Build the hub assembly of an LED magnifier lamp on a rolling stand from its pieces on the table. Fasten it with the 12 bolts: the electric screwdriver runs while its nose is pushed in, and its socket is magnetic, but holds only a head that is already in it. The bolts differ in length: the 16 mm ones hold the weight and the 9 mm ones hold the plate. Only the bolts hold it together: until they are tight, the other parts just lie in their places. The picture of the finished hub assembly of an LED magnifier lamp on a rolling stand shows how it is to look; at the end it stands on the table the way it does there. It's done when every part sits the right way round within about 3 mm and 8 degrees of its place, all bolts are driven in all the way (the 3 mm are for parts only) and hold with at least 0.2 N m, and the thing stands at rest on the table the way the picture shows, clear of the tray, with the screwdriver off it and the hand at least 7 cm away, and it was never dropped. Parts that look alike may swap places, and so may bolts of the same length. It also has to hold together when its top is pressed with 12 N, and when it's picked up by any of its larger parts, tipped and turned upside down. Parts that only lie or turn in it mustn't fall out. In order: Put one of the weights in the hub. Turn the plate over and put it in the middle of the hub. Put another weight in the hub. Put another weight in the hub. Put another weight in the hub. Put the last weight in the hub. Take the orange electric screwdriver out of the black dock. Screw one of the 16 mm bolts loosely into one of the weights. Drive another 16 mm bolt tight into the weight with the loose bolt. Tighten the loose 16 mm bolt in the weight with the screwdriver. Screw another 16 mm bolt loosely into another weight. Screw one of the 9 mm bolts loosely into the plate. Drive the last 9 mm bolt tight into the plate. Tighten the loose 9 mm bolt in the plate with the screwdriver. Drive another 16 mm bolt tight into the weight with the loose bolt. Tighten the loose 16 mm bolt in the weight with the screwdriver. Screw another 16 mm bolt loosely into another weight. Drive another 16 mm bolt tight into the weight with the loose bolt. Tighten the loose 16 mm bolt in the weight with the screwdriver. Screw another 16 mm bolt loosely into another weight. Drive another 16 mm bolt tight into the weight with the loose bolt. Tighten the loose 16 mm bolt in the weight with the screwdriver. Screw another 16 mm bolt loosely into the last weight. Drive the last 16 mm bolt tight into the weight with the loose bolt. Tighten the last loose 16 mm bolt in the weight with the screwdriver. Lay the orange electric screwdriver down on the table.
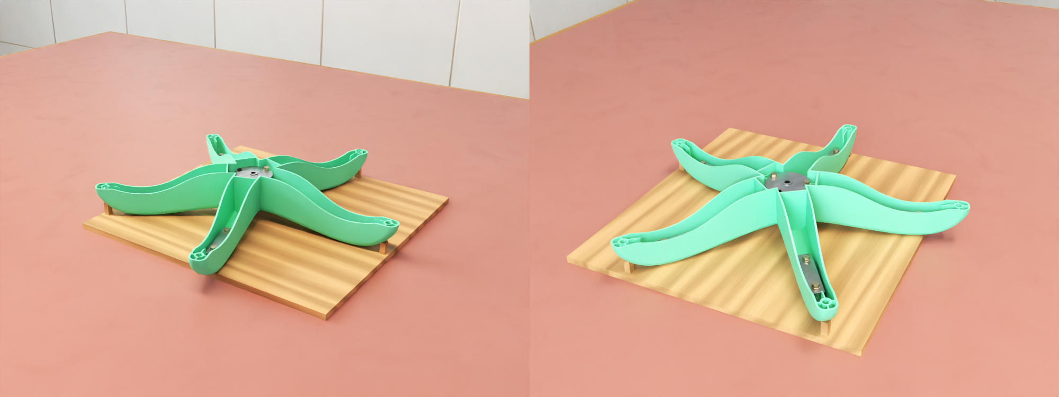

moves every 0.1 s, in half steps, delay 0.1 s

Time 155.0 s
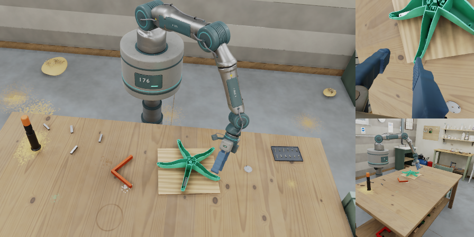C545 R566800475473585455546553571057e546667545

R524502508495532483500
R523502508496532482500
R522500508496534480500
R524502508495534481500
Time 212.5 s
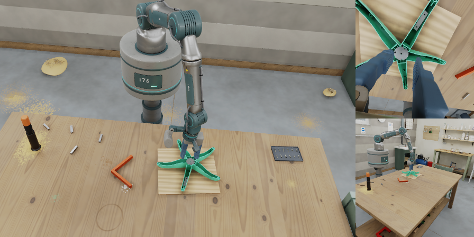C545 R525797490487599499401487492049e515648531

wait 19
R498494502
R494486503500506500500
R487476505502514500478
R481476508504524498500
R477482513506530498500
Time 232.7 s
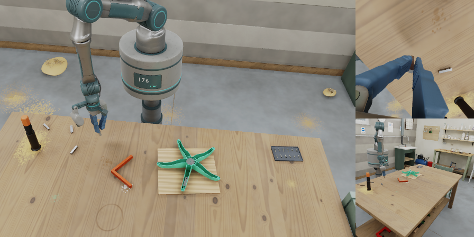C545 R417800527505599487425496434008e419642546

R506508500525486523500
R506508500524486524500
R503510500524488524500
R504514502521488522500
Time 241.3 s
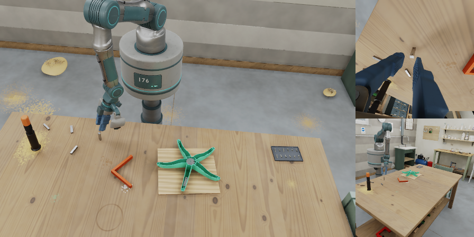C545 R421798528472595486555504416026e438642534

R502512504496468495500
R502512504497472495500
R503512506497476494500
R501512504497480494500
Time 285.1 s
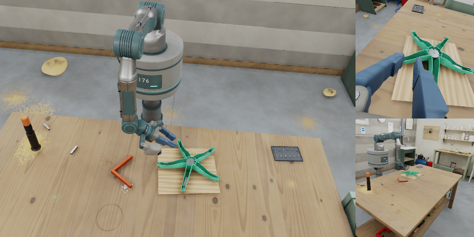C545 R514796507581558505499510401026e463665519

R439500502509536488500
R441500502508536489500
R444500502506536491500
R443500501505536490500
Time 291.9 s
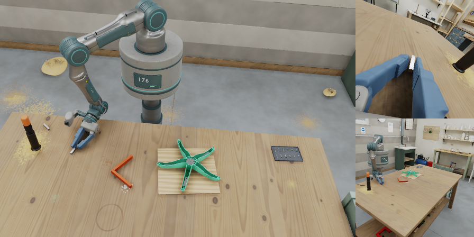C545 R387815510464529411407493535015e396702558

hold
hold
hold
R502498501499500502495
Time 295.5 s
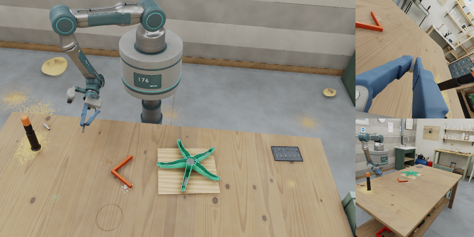C545 R400789526492534406408461493008e384675577

R516478518496472526500
R514480515496472528500
R512482512496472527500
R513484511496472528500
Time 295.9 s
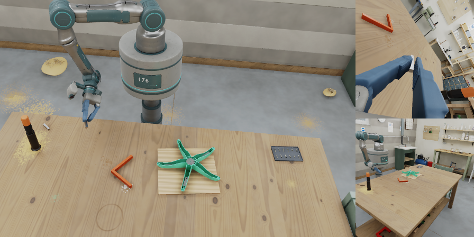C545 R403785529505532405421444477008e382672584

R512486510494474528500
R511488511495474528500
R511488509493474527500
R511488510494474527500
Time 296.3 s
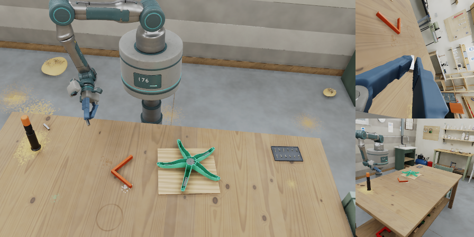C545 R405782531517530406439428466008e381669588

R509490508492474527500
R506490508493472529500
R506492506493472529500
R507494505492474527500
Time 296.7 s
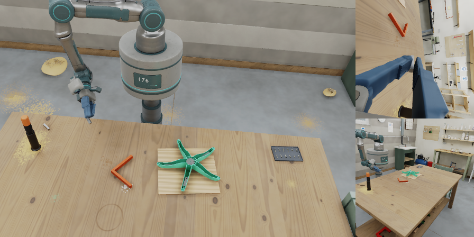C545 R406781532528530409463416460008e381667590

R507496505491474527500
R505496504492474527500
R504496505493474528500
R505496503494474527500
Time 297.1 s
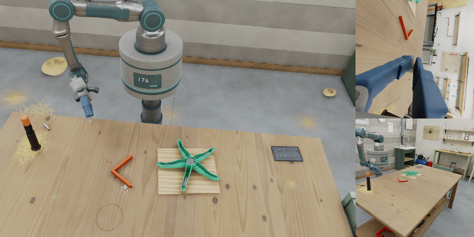C545 R407781533539532414487409461008e381665589

R505496503493472526500
R503496502492472526500
R500498503491472526500
R500498503491474526500
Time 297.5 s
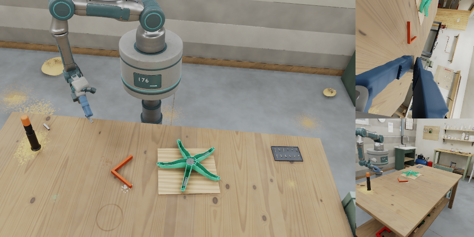C545 R408780533549536420512407466008e382663588

R501498501491472527500
R500500500491472525500
R500502500490472525500
R500502500490472526500
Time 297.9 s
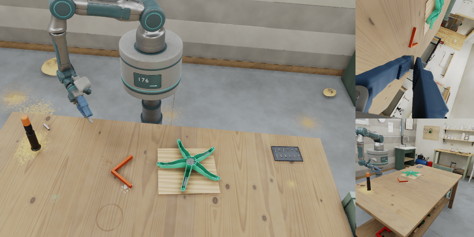C545 R407781533557541428535409477008e383661585

R500500500492472526500
R500500500492472524500
R497502499491472524500
R496504500489470523500
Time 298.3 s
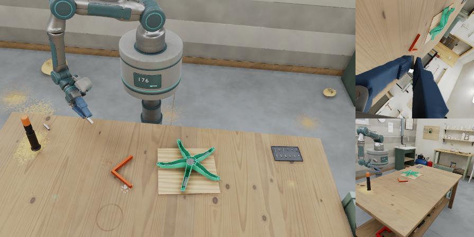C545 R407782533562546437552415490008e385659582

R497504499491470524500
R497504497491470522500
R497502497490470524500
R495504497491470523500
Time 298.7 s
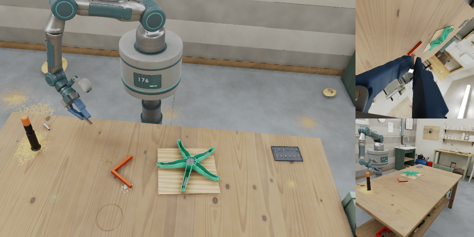C545 R405783532567553448567427511008e387658578

R495504497489470522500
R496506496490468521500
R496506496490468520500
R494506496491470522500
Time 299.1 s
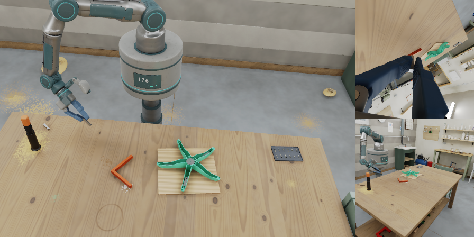C545 R404785531568560459573439532008e389657574

R493504495489470521500
R493504493490468520500
R494506492491466518500
R493508491491466518500
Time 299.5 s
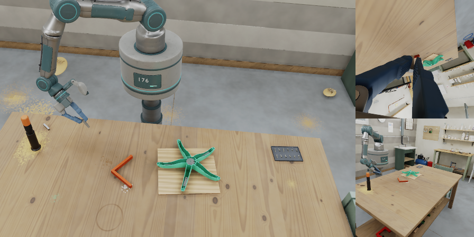C545 R402786530567567470571453553008e392656570

R491508491491468520500
R491508491489468519500
R489506491491466518500
R489508489491466515500
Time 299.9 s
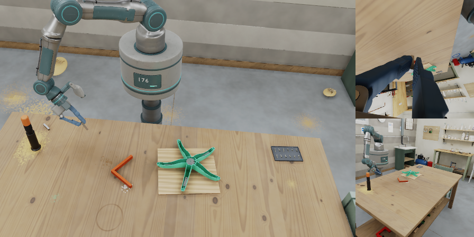C545 R400789527564574481561466571008e395656565

R488508486491466516500
R490510487491466517500
R491510486491466518500
R490512485490466517500
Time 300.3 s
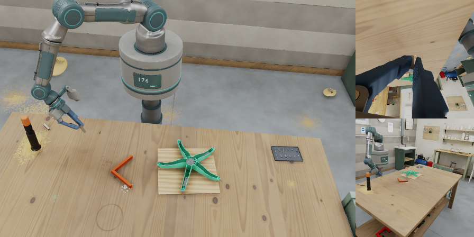C545 R398791525560579490547476585008e398657560

R489512485490466515500
R488512484492466515500
R489512483493466514500
R486512482492464515500
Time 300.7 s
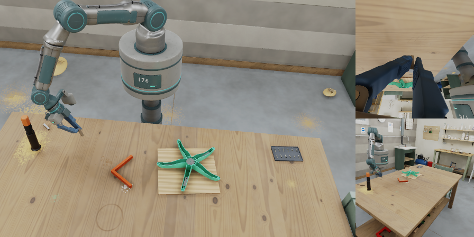C545 R395794521551586500523486596008e401659555

R487514483491464515500
R486514480492464514500
R486516479493464513500
R483516477492464514500
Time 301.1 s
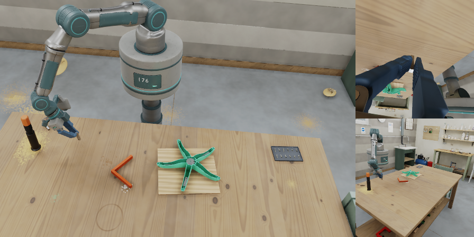C545 R391798516543590507498493600008e404661551

R481520475492466514500
R480522476493470511500
R481524479494474511500
R484524480496478509500
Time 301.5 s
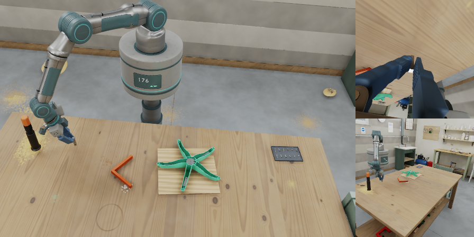C545 R387803511533594512475497597008e407666546

R490524485496482507500
R494526492496486505500
R499516497
hold
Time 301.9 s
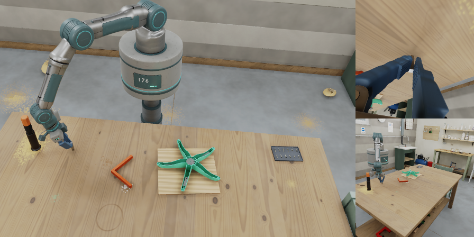C545 R385808508527595513464497593008e408672544

R502496501499500502500
hold
hold
hold
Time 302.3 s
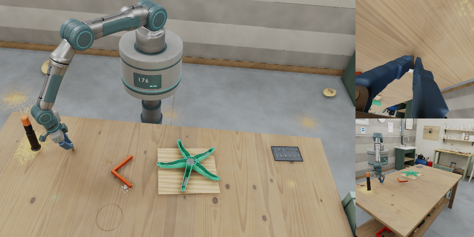C545 R385809508527596513464497593008e408672544

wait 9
R502498501502500501500
R503502499507500505500
R503504497508500507500
R504504500507500505500
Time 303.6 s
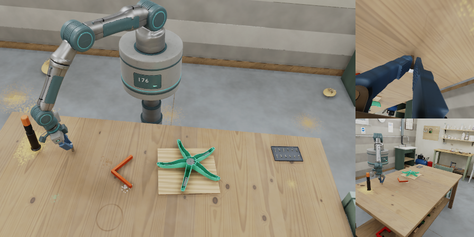C545 R385809508525596516464494593008e409673543

hold
R501500503
R502500501
hold
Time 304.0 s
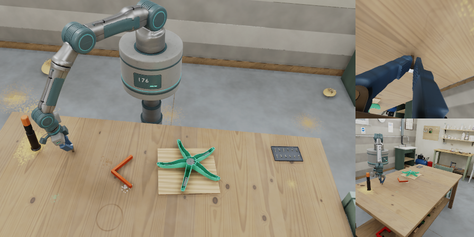C545 R385810508524596518464492593008e410675542

R502500501
R502496501
hold
hold
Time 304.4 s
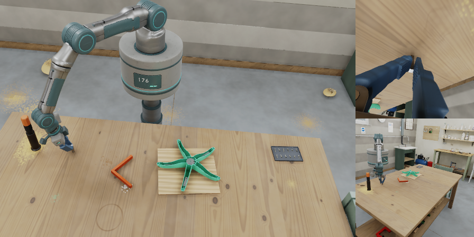C545 R385810507524596518464492593008e410675542

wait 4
R501498503500500500514
R501498503500500500507
hold
R505504504500500500500
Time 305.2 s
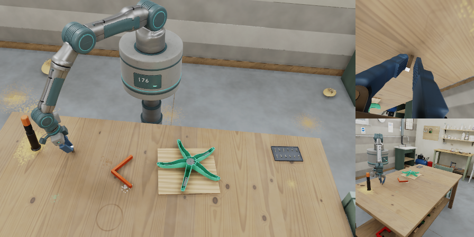C545 R385810507524596518464492593017e410675542

R502496501500500500511
hold
hold
hold
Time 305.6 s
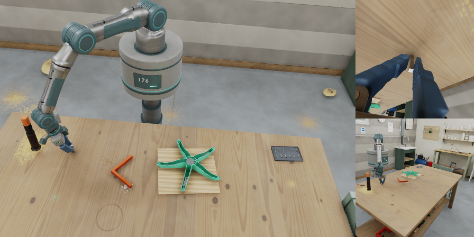C545 R385810507524595518464492593015e410675542

hold
hold
hold
R502498505
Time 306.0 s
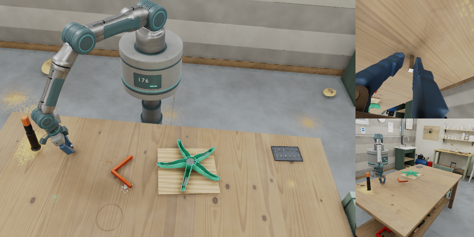C545 R385810507524595518464492593026e410675542

R502496507
R502486507
R501474503
R502466501
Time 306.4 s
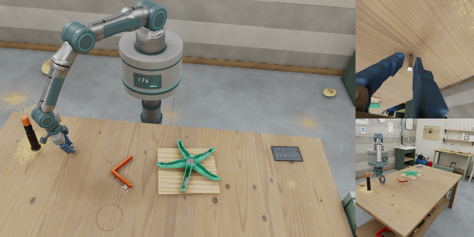C545 R385810508524595518464492593026e410674542

R503466503
R501468503
R503474503
R503484503
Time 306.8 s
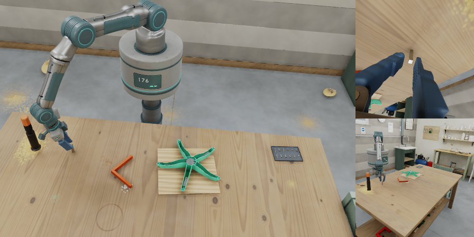C545 R385803508524595518464492593026e410669543

hold
hold
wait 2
R502488501497504501500
R501464503496514500500
